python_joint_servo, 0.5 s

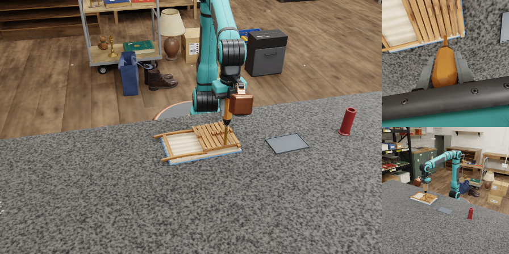R joints 28 -1 102 1 78 -12, 582 -271 185, 0 1 -100, 27 96 1, 31. Base. Camera 1378 -929 855, -69 43 -58, 53 85 0
arm.servo_j([0.485, -0.013, 1.783, 0.013, 1.362, -0.208])
arm.gripper.move(0.031)
base.move(0.000, 0.000, 0.000)

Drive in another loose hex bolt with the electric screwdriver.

arm.servo_j([0.484, -0.012, 1.788, 0.012, 1.357, -0.207])
arm.gripper.move(0.000)
